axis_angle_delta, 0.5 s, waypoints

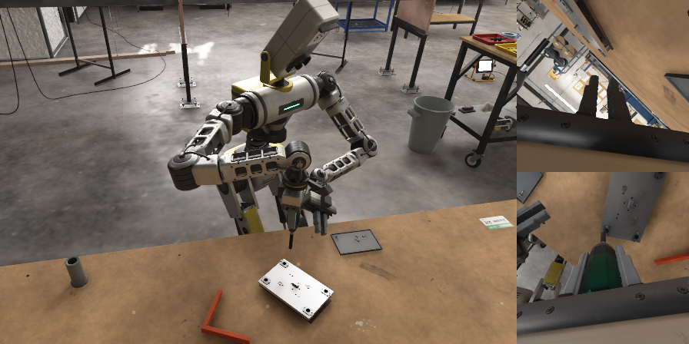R 406 -269 213, 2 1 -100, 53 -85 0, 35. L 404 -130 86, 70 -66 -29, 46 72 -53, 14. Base. Camera 944 -883 925, -62 55 -57, 65 76 2

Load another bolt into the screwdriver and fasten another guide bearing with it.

right position: -0.8 -9.0 -2.6; rotation: -0.94 0.00 -0.35 0.2; gripper: 2.5
left position: 1.2 2.7 -0.5; rotation: -0.46 0.80 0.39 41.1; gripper: 1.2
base: 0.0 0.0 0.0
